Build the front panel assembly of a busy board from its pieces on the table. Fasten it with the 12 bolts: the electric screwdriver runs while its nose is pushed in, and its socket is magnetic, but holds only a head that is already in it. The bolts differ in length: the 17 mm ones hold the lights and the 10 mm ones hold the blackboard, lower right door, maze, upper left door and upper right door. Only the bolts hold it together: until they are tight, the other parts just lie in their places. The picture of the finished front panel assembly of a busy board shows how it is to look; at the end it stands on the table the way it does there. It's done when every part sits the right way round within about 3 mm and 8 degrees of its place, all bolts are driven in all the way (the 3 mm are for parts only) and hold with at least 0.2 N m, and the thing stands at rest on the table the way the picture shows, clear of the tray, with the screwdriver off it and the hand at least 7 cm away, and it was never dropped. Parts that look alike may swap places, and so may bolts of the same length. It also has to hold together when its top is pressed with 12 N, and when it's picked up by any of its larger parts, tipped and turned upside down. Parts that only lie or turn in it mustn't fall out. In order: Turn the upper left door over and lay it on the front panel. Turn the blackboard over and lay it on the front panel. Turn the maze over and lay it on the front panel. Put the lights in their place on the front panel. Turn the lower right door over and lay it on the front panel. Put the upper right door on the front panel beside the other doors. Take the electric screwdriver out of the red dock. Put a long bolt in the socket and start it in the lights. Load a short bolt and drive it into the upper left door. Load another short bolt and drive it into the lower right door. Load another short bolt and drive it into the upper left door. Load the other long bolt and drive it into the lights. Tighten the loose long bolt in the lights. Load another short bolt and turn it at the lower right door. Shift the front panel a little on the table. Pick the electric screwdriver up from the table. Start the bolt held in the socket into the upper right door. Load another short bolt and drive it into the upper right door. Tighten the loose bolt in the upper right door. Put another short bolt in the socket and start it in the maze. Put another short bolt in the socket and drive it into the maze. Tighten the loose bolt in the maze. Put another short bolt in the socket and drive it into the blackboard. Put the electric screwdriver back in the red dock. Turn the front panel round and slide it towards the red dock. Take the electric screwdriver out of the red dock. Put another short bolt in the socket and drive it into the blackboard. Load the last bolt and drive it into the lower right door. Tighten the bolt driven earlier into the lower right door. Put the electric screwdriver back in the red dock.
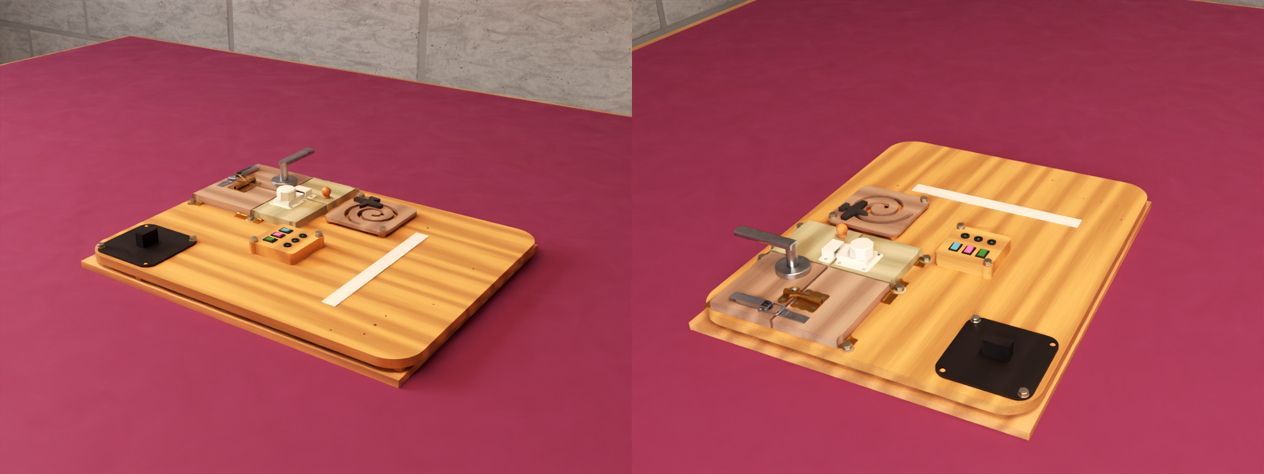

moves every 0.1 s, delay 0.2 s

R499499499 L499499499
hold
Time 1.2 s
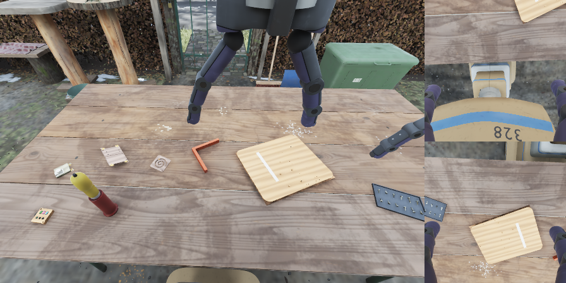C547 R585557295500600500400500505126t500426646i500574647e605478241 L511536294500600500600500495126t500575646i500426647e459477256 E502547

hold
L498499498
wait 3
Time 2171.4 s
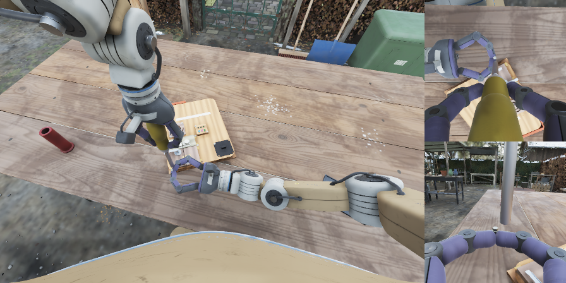C557 R467625304402501520520500598000t500493629i500506629e582594273 L469588306498600499402498521022t500520646i500481646e421497295 E500557

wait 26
L500499497500495500500
L499500495500489500500
L499500494500485500500
L499500494500483500500
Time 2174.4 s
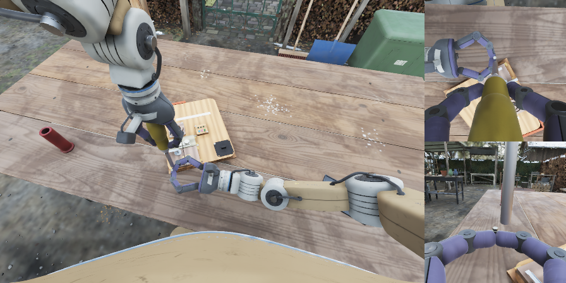C557 R467625304402501520520500598000t500493629i500506629e582594273 L469588306498600499402498518022t500520646i500481646e421497295 E500557

L500499495500484500500
R500498499 L500499497500484500500e499501500
L500500498500483500500
Rt500504497 L500499499500484500500
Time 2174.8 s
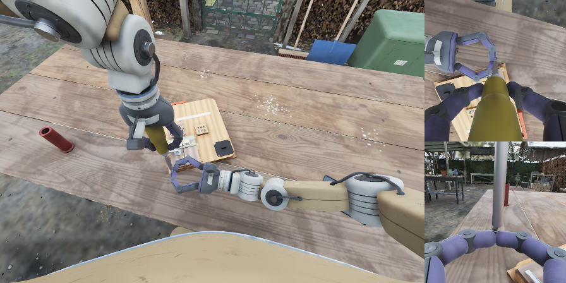C557 R467625304402501520520500598000t500493629i500506629e582594273 L469589304498600498400498495022t500520646i500481646e420499296 E500557

L500499499500484500500
L501499498500484500500
L501498497500489500500
L500498497
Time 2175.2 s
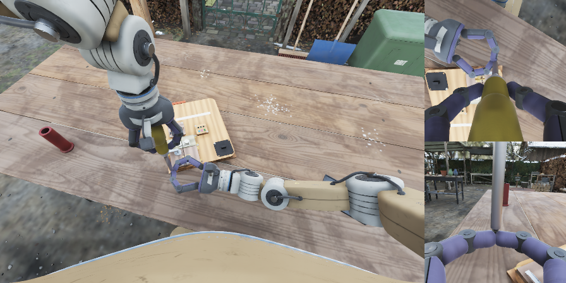C557 R467625304402501520520500598000t500493629i500506629e583594273 L469589303498600498405498470022t500520646i500481646e420499296 E500557

L499499498
L498499499
hold
L500499500
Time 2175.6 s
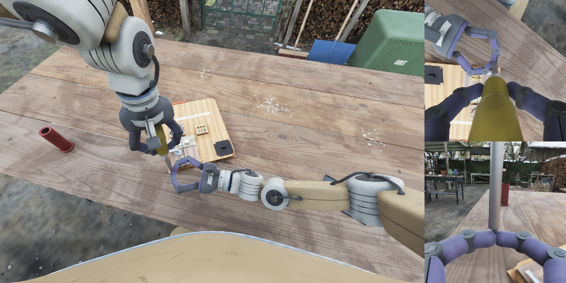C557 R467625304402501520520500598000t500493629i500506629e583594273 L469589303499600498408498461022t500520646i500481646e420500296 E500557

hold
L501499499
L501499499
L501499498
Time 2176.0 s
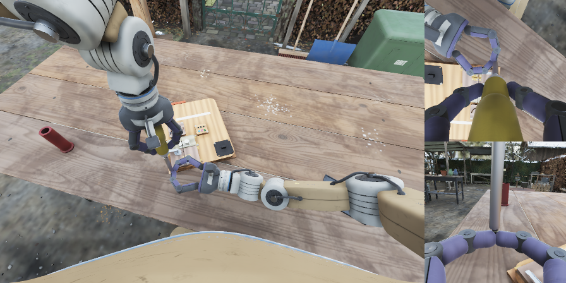C557 R467625304402501520520500598000t500493629i500506629e583594273 L468589303499600497408498461022t500520646i500481646e419500296 E500557

hold
L500499498
L499499498
L498499499
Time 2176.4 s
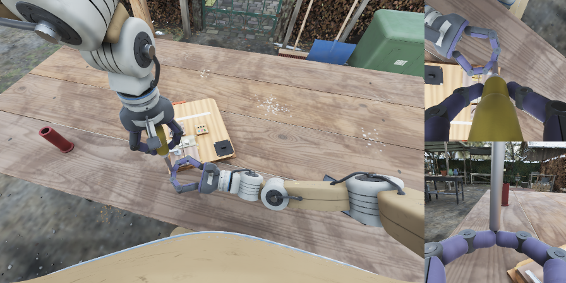C557 R467625304402501520520500598000t500493629i500506629e583594273 L469589303499600497408498461022t500520646i500481646e420500297 E500557

L499499499
hold
L501499499
hold
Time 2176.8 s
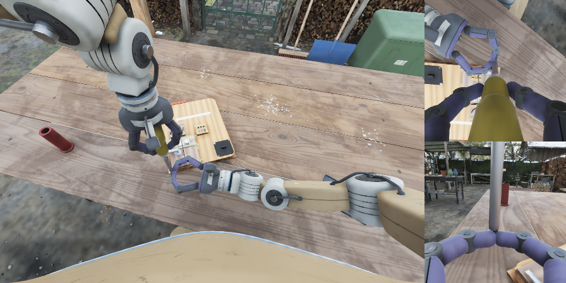C557 R467625304402501520520500598000t500493629i500506630e583594273 L468589303499600497408498461022t500520646i500481646e419500297 E500557

hold
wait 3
L500499499500503500500
L500498499500510500500
L500498499500516500500e502496498
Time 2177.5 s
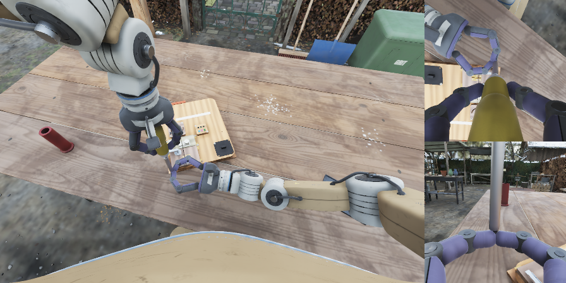C557 R467625304402501520520500598000t500493629i500506630e583594273 L469589303499600497408498461022t500520646i500481646e420500297 E500557

L500498499500518500500
L500498498500518500500
L500498498500518500500
L500498499500518500500
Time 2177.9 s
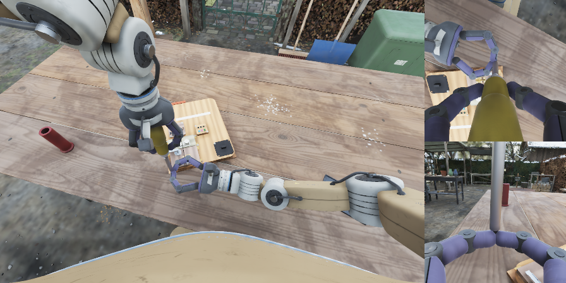C557 R467624304402501520520500598000t500493629i500506629e583594273 L469589303498600497402498481022t500520646i500481646e420499296 E500557

L500499499500517500500
L500499498500518500500
L500498498501518500500
L501498499501518499500
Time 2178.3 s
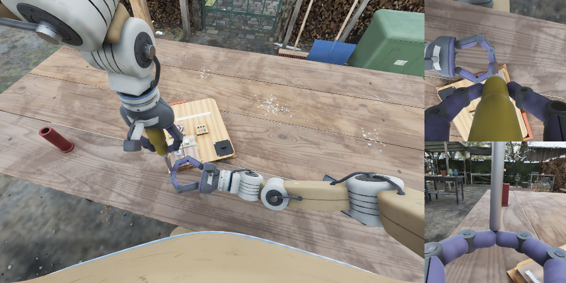C557 R467625304402501520520500598000t500493629i500506629e583594273 L469589303498600498400498507022t500520646i500481646e421498296 E500557

L501499499500517500500e502497499
L500499499500517500500
L500498499500518500500
L500498499500518500500
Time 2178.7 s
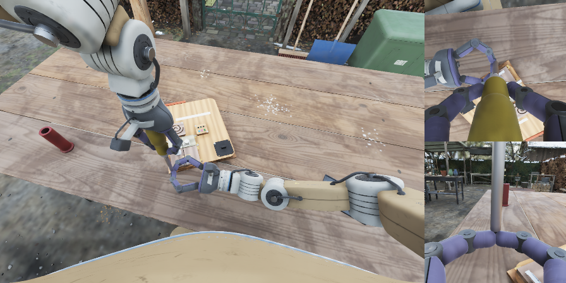C557 R467625304402501520520500598000t500493629i500506629e583594273 L469590303498600499406498533022t500520646i500481646e421497295 E500557

L500498499500517500500
L499498499500518500500
L499498499500518500500
L500498499500518500500
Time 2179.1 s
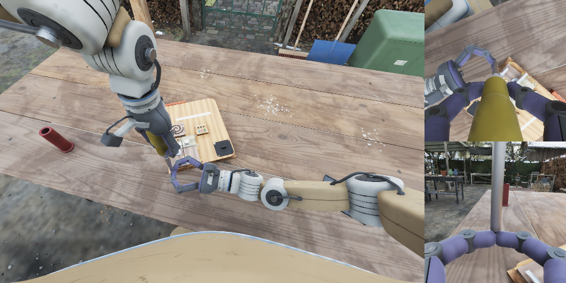C557 R467625304402501520520500598000t500493629i500506629e583594273 L469590303497600499418498557022t500520646i500481646e422497295 E500557

L500498498500518500500e501496498
hold
L500498498500496499500
L500498498500486499500
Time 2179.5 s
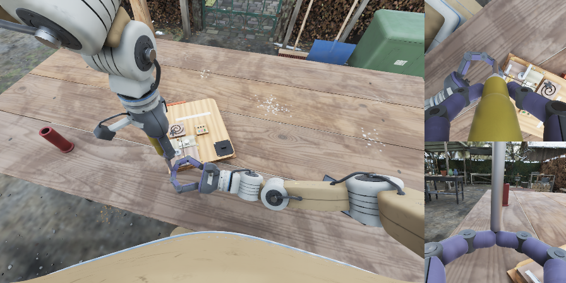C557 R467625304402501520520500598000t500493629i500506629e583594273 L469590303497600500437498577022t500520646i500481646e422496294 E500557

L500499498500483500500
L501499499500482500500
L501498499500482500500
L500498499500482500500
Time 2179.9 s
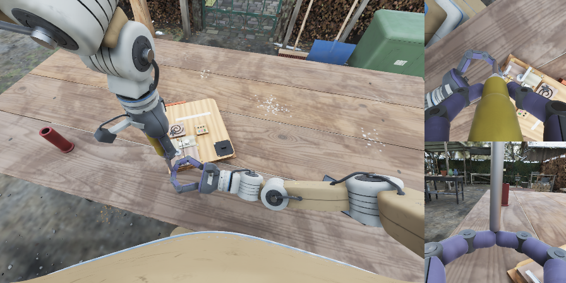C557 R467625304402501520520500598000t500493629i500506629e583594273 L469590303498600500428499570022t500520646i500481646e421496294 E500557

L500498500500482500500
L500498500500482500500e501501500
L500499499500482500500
L500499498500483500500
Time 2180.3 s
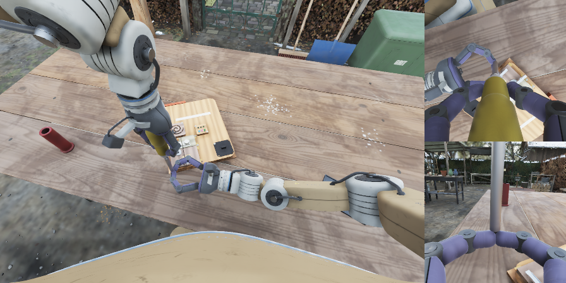C557 R467625304402501520520500598000t500493629i500506629e582594273 L469590303498600499411499545022t500520646i500481646e421497295 E500557

L500498499500483500500
L500498499500482500500
L500498498500482500500
L500498498500482500500
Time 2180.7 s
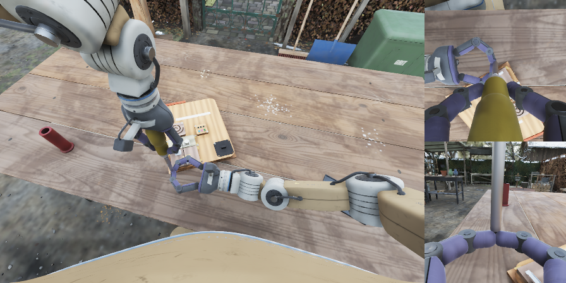C557 R467625304402501520520500598000t500493629i500506629e583594273 L469589303498600498402498520022t500520646i500481646e421498295 E500557

L500498499500482500500
L500498499500483500500
L500498499500482500500e501500501
L500498499500482500500
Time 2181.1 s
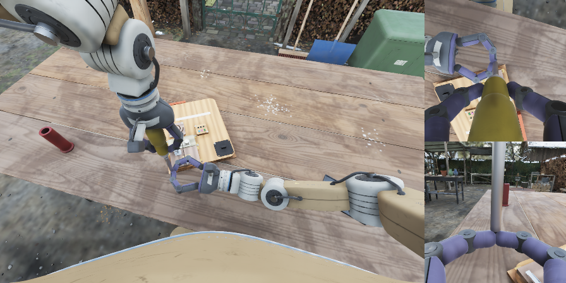C557 R467625304402501520520500598000t500493629i500506630e583594273 L469589303498600498400498493022t500520646i500481646e420499296 E500557

Ri500496498 L500498499500483500500
L500499499500486500500
L500498499
Rt500505497i500495498
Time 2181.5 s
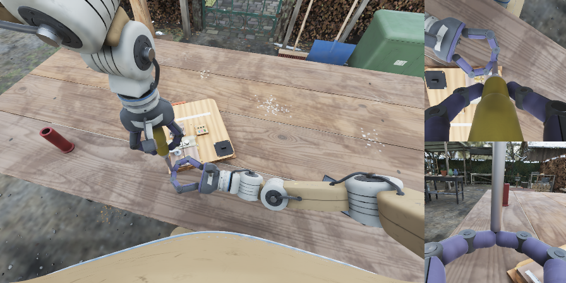C557 R467625304402501520520500598000t500493629i500506630e582594273 L469590303499600498405498470022t500520646i500481646e420500297 E500557

L500497498
L500496498
hold
Ri500494497 L500497499
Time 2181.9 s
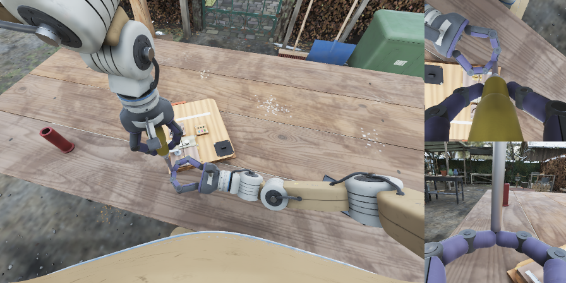C557 R467625304402501520520500598000t500494629i500507630e582594273 L469590303499600498408498461022t500520646i500481646e419500297 E500557

hold
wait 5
L500498499
L500498500
L500499499
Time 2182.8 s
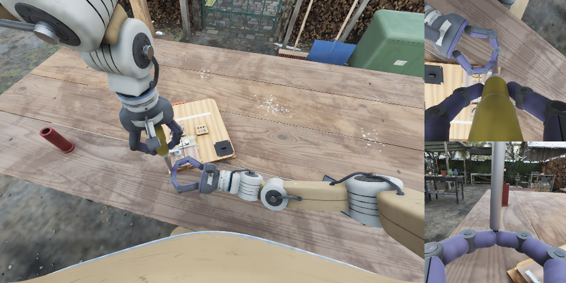C557 R467625304402501520520500598000t500494629i500507630e582594273 L469590303499600498408498461022t500520646i500481646e419500297 E500557

L501499498
hold
L500498498
L498498498
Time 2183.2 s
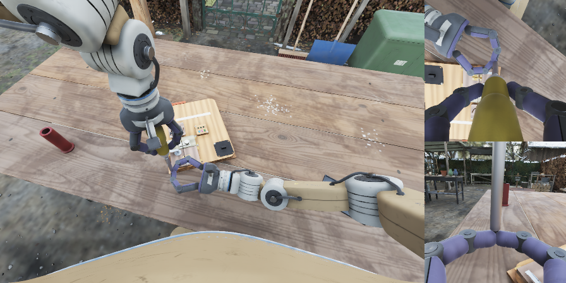C557 R467625304402501520520500598000t500494629i500507630e582594273 L469590303499600498408498461022t500520646i500481646e420500297 E500557

hold
L499498500
hold
hold
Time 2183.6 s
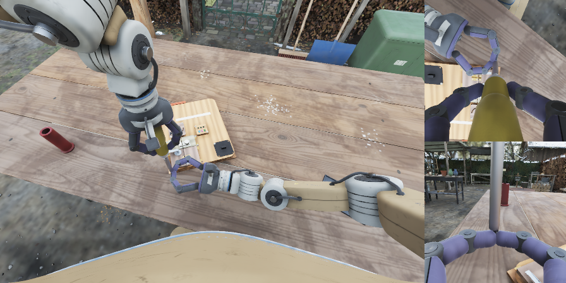C557 R467625304402501520520500598000t500494629i500507630e582594273 L468590303499600498408498462022t500520646i500481646e419500297 E500557

L501498498
hold
hold
hold
hold
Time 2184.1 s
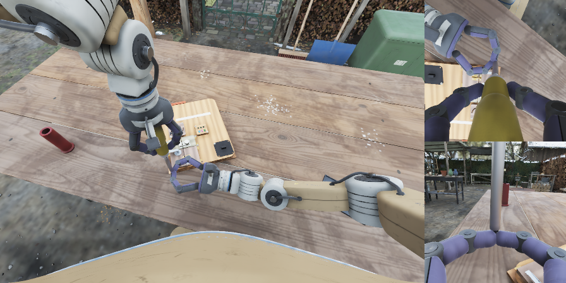C557 R467625304402501520520500598000t500494629i500507630e582594273 L468590303499600498408498461022t500520646i500481646e419500297 E500557

hold
hold
hold
L500499499
hold
L501498499
hold
L500498498
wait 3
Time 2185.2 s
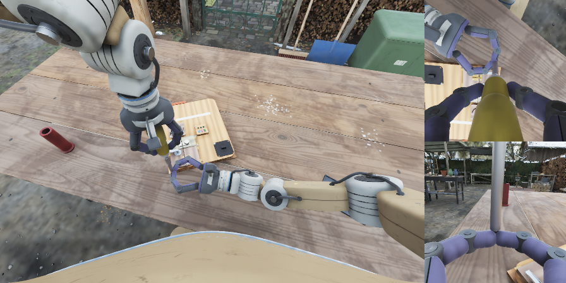C557 R467625304402501520520500598000t500494629i500507630e582594273 L469590303499600498408498461022t500520646i500481646e419500297 E500557

L500499499
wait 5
L500498499500505500500
L500498499500512500500
L500498499500517500500
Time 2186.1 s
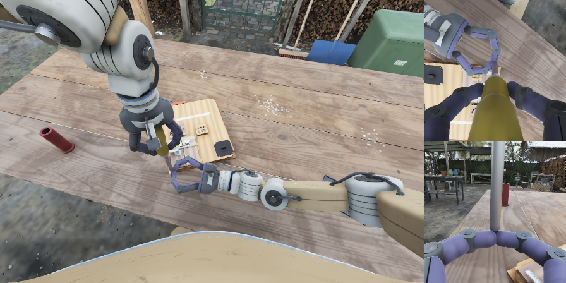C557 R467625304402501520520500598000t500494629i500507630e582594273 L469590303499600498407498462022t500520646i500481646e419500297 E500557

Rt500503498i500497499 L500499499500518500500
L499499498500518500500e502497498
L499498498500517500500
L500498498500518500500
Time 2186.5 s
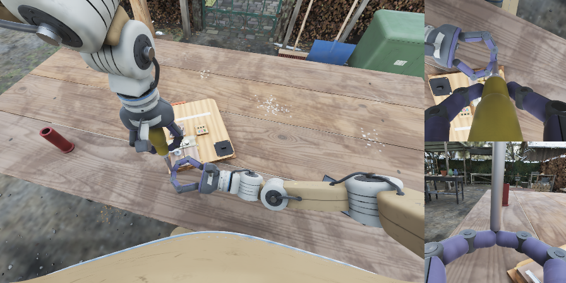C557 R467625304402501520520500598000t500494629i500507630e582594273 L469590303499600498401498486022t500520646i500481646e420500297 E500557

L500498499500518500500
L500499499501517500500
L501499499501517500500
L501498498500518500500
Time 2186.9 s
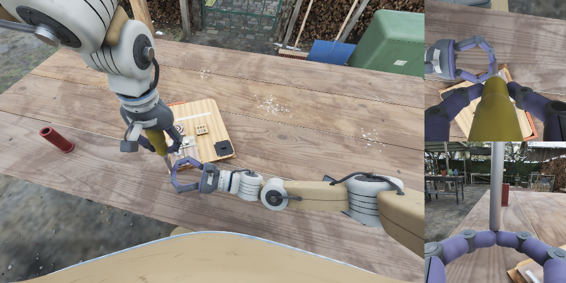C557 R467625304402501520520500598000t500494629i500507630e582594273 L468590303498600498401498513022t500520646i500481646e420499296 E500557

L500498498500518500500
L500498499500517500500e502497498
L500498500500517500500
L500499499500518500500
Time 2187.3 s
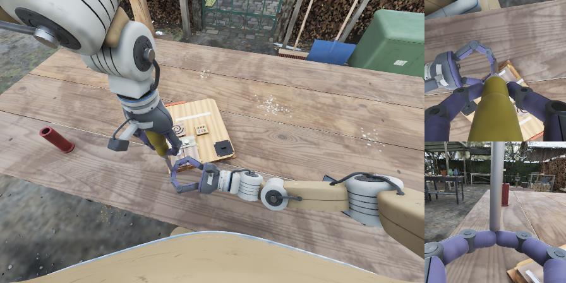C557 R467625304402501520520500598000t500494629i500507630e582594273 L469590303498600499408498539022t500520646i500481646e421498295 E500557

L499499499500518500500
L499498499500518500500
Rt500504497i500496498 L499498499500517500500
Ri500495498 L500499498501517500500
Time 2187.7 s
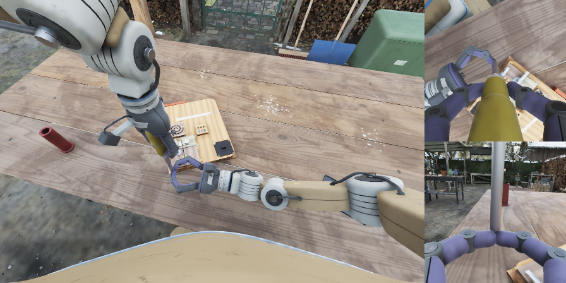C557 R467625304402501520520500598000t500494629i500507630e582594273 L468590303498600499421499562022t500520646i500481646e421497295 E500557

Ri500494497 L500499498501517500500e502496498
Rt500505496 L500498498500507500500
Rt500504497i500496498 L500498498500493500500
Ri500495498 L501498499500484500500
